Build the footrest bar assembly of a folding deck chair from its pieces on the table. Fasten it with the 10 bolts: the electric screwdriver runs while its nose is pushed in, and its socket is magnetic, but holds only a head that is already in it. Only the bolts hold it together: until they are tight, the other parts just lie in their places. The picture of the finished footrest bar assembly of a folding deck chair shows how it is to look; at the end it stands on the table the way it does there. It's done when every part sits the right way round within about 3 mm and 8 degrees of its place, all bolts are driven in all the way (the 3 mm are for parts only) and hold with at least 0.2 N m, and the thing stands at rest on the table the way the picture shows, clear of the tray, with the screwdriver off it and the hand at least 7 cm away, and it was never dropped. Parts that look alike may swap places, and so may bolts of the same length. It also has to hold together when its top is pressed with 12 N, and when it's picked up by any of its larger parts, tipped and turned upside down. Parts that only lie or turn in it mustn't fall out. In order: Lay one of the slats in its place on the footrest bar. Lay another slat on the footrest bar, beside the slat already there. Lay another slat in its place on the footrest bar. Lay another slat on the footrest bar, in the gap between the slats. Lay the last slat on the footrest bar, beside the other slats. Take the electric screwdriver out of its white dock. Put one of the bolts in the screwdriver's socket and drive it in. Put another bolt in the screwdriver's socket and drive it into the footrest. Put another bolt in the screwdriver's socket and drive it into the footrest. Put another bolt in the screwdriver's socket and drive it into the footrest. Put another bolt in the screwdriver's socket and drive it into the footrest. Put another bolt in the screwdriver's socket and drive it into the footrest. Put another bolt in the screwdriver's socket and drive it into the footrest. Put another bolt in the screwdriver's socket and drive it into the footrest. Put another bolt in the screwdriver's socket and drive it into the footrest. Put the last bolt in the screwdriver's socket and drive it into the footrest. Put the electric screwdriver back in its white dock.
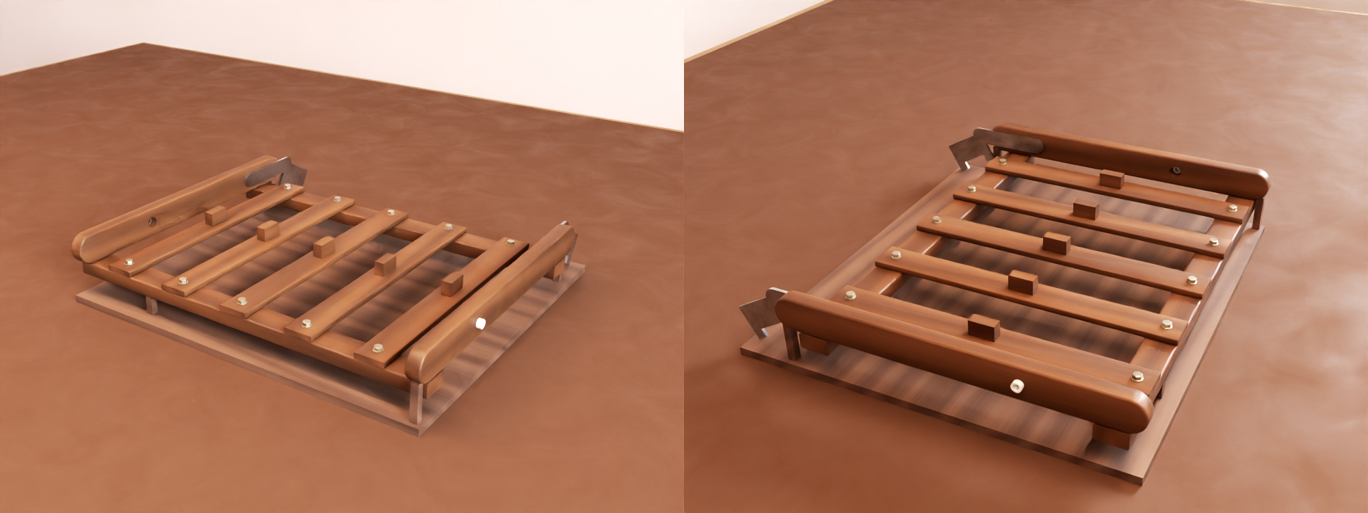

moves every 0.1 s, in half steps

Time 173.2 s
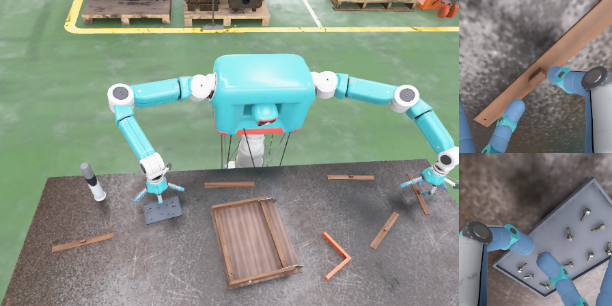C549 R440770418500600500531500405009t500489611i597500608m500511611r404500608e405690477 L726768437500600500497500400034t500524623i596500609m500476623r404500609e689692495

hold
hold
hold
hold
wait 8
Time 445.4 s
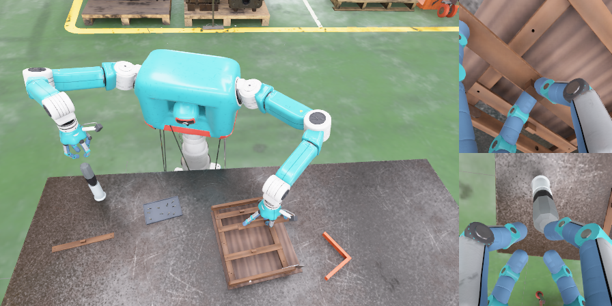C549 R376711427500600500447500415026t500480623i520500623m500520623r480500623e332676481 L544755384500600501521501402002t500508623i575500622m500493623r415500618e587686444

L424514451500496500500
L435522460498496501500
L453526472
L471524483e468512479
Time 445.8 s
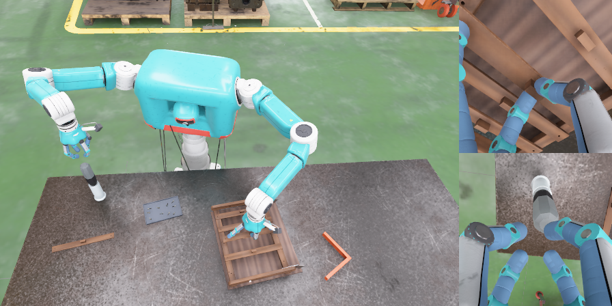C549 R376711426500600500447500415026t500480623i520500623m500520623r480500623e332676481 L532760375499600501523501403002t500508623i575500622m500493623r415500618e575691433

L485522493
L496518501
L502514503
L501506502
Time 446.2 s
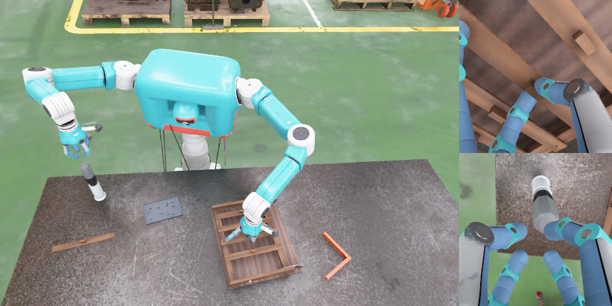C549 R376711426500600500447500415026t500480623i520500623m500520623r480500623e332676481 L531764375499600500523500403002t500508623i575500622m500493623r415500618e573693432

L501502502
L501498502
hold
hold
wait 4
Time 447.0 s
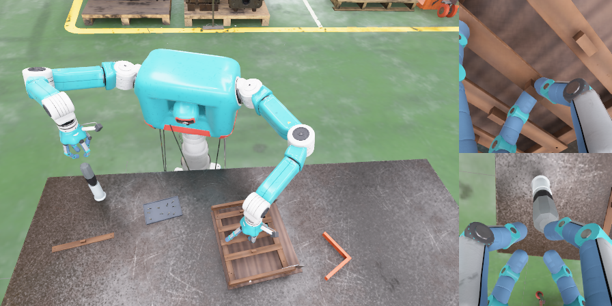C549 R376711426500600500447500415026t500480623i520500623m500520623r480500623e332676481 L531765375499600500523500403002t500508623i575500622m500493623r415500618e573693432

hold
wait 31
Lm500519488
hold
hold
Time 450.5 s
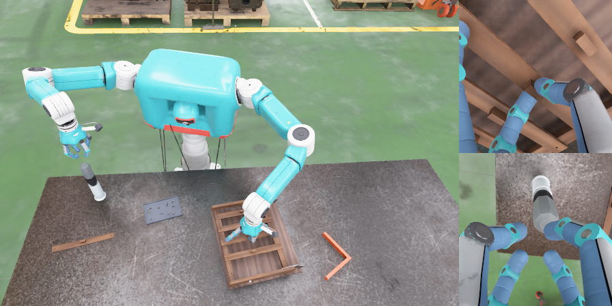C549 R376711426500600500447500415026t500480623i520500623m500520623r480500623e332676481 L531765375499600500523500403002t500508623i575500622m500493623r415500618e573693432

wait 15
Lm500519487
hold
hold
hold
hold
hold
hold
hold
hold
hold
hold
hold
hold
L501498502
L503500500500498497500
L503502500
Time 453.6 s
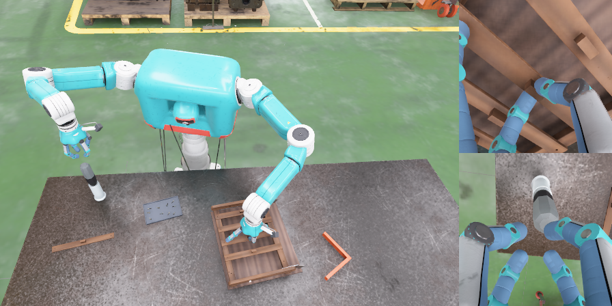C549 R376711426500600500447500415026t500480623i520500623m500520623r480500623e332676481 L531765375500600500524500403002t500508623i575500622m500493623r415500618e572694432

L502502499
L501502502
L501502502
hold
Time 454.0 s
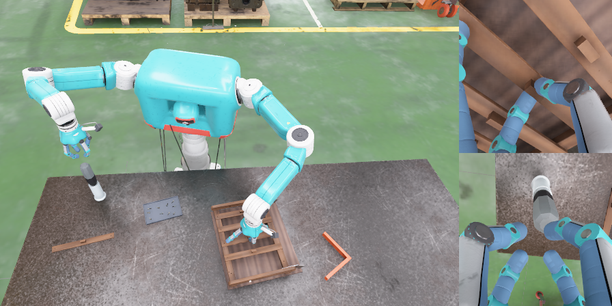C549 R376711427500600500447500415026t500480623i520500623m500520623r480500623e332676481 L531766375500600500524500403002t500508623i575500622m500493623r415500618e572694432

L501500502
hold
Lm500517489
hold
L501500502
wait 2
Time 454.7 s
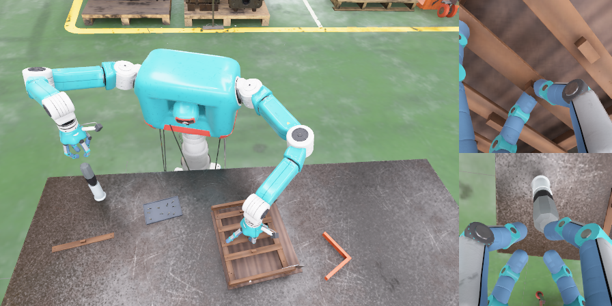C549 R376711427500600500447500415026t500480623i520500623m500520623r480500623e332676481 L531766375500600500524500403000t500506622i575500622m500494622r415500618e572694432

hold
L501498502
hold
hold
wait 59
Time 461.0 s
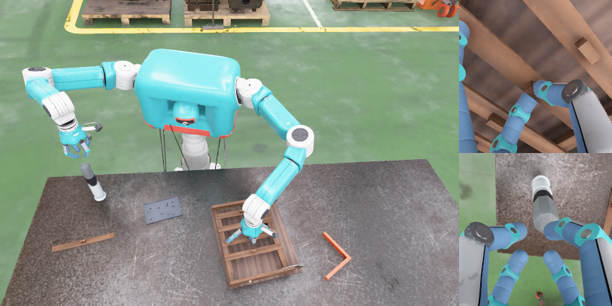C549 R376711427500600500447500415026t500480623i520500623m500520623r480500623e332676481 L531766375500600500524500403000t500505622i575500622m500495622r415500618e572694432

L500498503502502499500
L500496503
L500496503500502497500
Lm500517489
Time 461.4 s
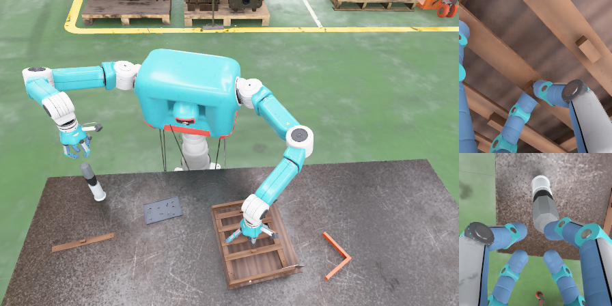C549 R376711426500600500447500415026t500480623i520500623m500520623r480500623e332676481 L531766375502600501523501403000t500505622i575500622m500495622r415500618e571694431

hold
hold
hold
hold
hold
Lm500517488
hold
hold
Lt500490494
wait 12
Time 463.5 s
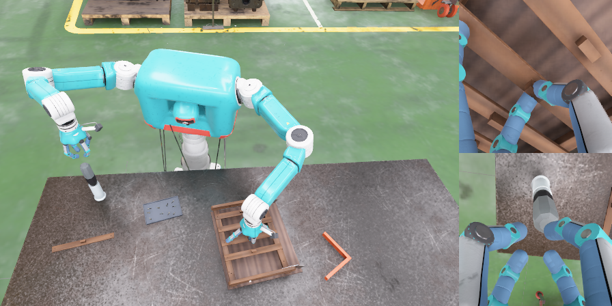C549 R376711426500600500447500415026t500480623i520500623m500520623r480500623e332676481 L531766375502600501523501403000t500505622i575500622m500495622r415500618e571694431

hold
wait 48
L498496501503498500500
hold
L498494501502500499500
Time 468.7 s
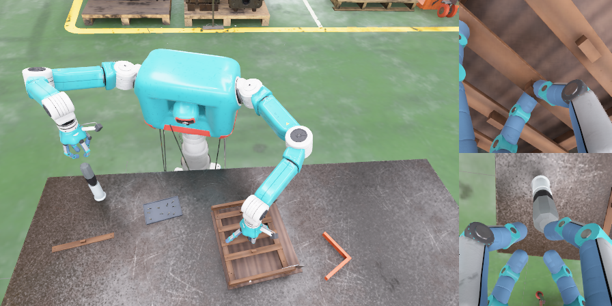C549 R376711426500600500447500415026t500480623i520500623m500520623r480500623e332676481 L531766375502600503524502403000t500505622i575500622m500495622r415500618e571694431

L498496501502500499500
hold
hold
L501496502
hold
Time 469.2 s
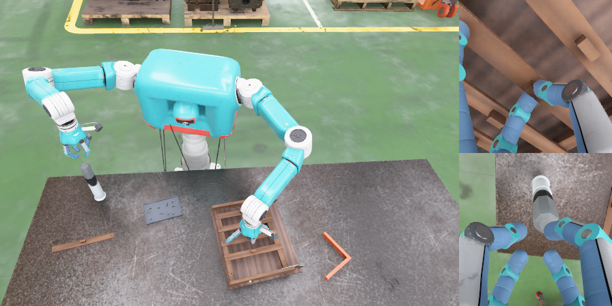C549 R376711426500600500447500415026t500480623i520500623m500520623r480500623e332676481 L531766375502600503524503403000t500505622i575500622m500495622r415500618e570694431

L502496503
hold
L500496503
hold
hold
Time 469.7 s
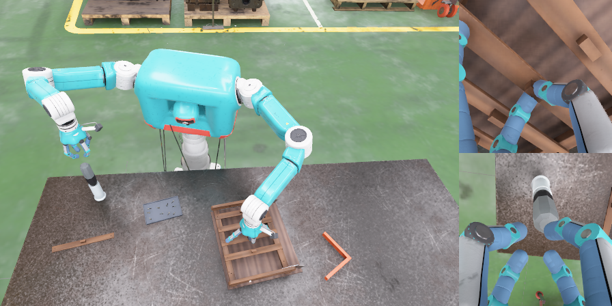C549 R376711426500600500447500415026t500480623i520500623m500520623r480500623e332676481 L531766375502600503524503403000t500505622i575500622m500495622r415500618e570694431

L497498502
L498498501
hold
hold
